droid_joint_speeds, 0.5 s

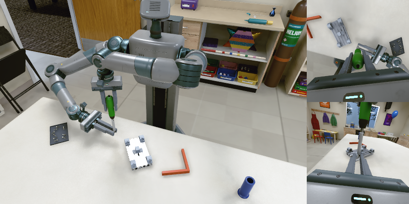R joints 52 60 -81 116 -22 27 -101, 485 -81 68, 8 98 -15, 100 -9 -1, 16. L joints 111 8 -90 102 -70 88 -61, 486 -72 237, 0 0 -100, 43 -90 0, 36. Torso joints 590. Base. Camera 1135 379 889, -73 -27 -63, -35 94 1

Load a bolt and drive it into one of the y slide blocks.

[0.08, -0.03, -0.07, 0.01, -0.06, -0.05, 0.07, 0.93, 0.07, 0.06, 0.07, 0.00, 0.08, 0.08, -0.03, 0.79, 0.000, 0.000, 0.000, 0.000]
